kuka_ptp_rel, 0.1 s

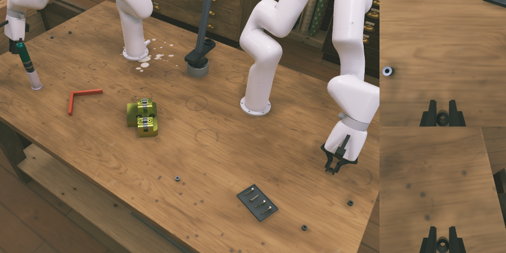R joints -6 33 -51 119 73 43 -98, 428 -748 69, 42 -5 -91, -13 -99 -1, 15. L joints 25 -25 -101 148 0 21 -78, 239 699 65, 42 0 -91, 0 -100 0, 15. Camera 1063 694 947, -57 -39 -72, -57 82 1

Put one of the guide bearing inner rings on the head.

R: GRIP(8.1)
L: PTP_REL {A1 2.83, A2 -0.71, A3 -3.13, A4 -0.01, A5 -0.66, A6 -1.37, A7 -0.01}
L: GRIP(8.1)
